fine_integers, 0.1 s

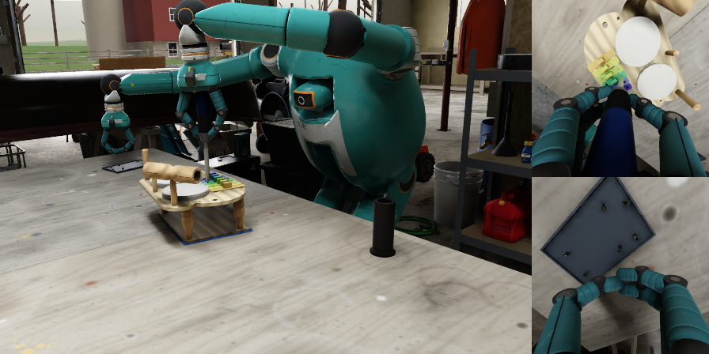R 516 -572 38, 0 -1 -100, 89 -45 1, 0, tips 0 -5 129, 12 3 130, -12 5 130. L 580 119 210, -5 1 -100, 69 -72 -4, 17, tips 0 18 145, 12 -18 146, -12 -15 147. Base. Camera 1105 1008 383, -59 -76 -26, -79 62 -3
51552,-57227,3832,26725,16385,-16,0,0,-480,12868,1152,327,12977,-1151,489,12968,57997,11875,21013,-28864,-11636,629,1681,0,1761,14464,1151,-1768,14569,-1152,-1493,14674,0,0,0

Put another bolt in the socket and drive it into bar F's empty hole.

51559,-57224,3883,26723,16383,-5,0,0,-367,12732,1152,298,12907,-1151,440,12924,57943,12090,21113,-28899,-11634,620,203,0,-837,13123,1152,932,13172,-1151,172,13987,3,18,0
